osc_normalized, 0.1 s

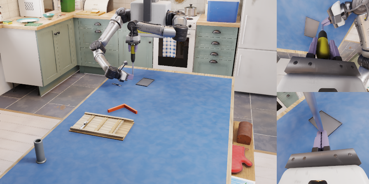R 451 -21 67, -66 66 -36, 71 71 0, 2. L 446 -8 275, 5 -1 -100, 3 -100 1, 32. Base. Camera 2425 655 877, -87 -27 -41, -30 95 0

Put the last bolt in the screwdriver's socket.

[0.000, 0.000, 0.000, 0.000, 0.000, 0.000, 1.00, -0.006, -0.001, -0.001, 0.000, 0.000, 0.000, 1.00, 0.000, 0.000, 0.000]
